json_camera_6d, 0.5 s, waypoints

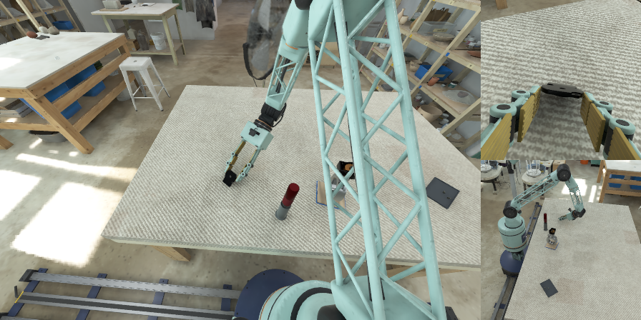R -27 59 797, -51 85 14, -73 -52 44, 61. Base. Head 12 50. Camera 686, 0 -64 -77
{"arm": {"position": [-0.027, 0.059, 0.797], "rotation": [-0.447, -0.121, -0.886, -0.733, -0.519, 0.440], "gripper": 0.061}, "base": [0.000, 0.000, 0.000], "head": [0.210, 0.874]}

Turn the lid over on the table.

{"arm": {"position": [-0.025, 0.058, 0.799], "rotation": [-0.553, 0.075, -0.830, -0.732, -0.520, 0.440], "gripper": 0.056}, "base": [0.000, 0.000, 0.000], "head": [0.209, 0.875]}
